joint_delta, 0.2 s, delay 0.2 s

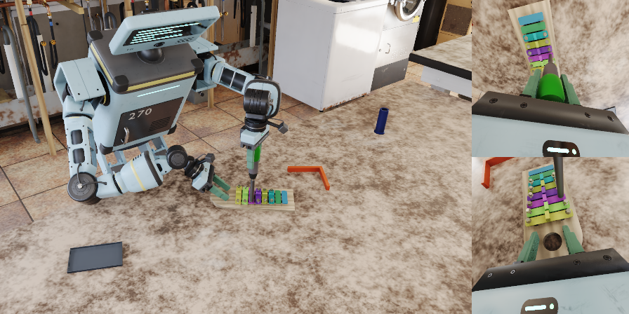R joints 74 22 -60 111 -149 62 22, 527 40 27, 51 58 -63, 76 -66 0, 48. L joints 119 12 -67 67 78 -109 77, 612 84 178, 0 -1 -100, 42 -91 0, 38. Torso joints 328. Base. Camera 1486 -697 915, -66 54 -53, 62 79 3

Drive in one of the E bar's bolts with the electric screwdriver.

R500498497494500501499500 L494500498498498504497490 B500500500
